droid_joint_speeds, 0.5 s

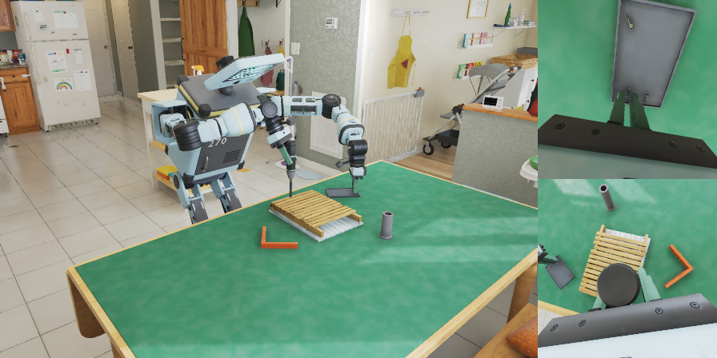R joints 123 20 -80 99 -109 82 -126, 568 1 267, 46 22 -86, 42 -91 -1, 36. L joints 124 53 -120 82 -83 65 -103, 554 408 25, 0 0 -100, -77 64 0, 10. Torso joints 384. Base. Camera 1716 -1017 804, -73 57 -37, 62 78 0

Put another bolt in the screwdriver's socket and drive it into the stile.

[0.00, 0.00, 0.00, 0.00, 0.00, 0.00, 0.00, 0.76, -0.02, 0.00, 0.00, -0.01, 0.00, -0.02, 0.00, 0.91, 0.000, 0.000, 0.000, 0.000]
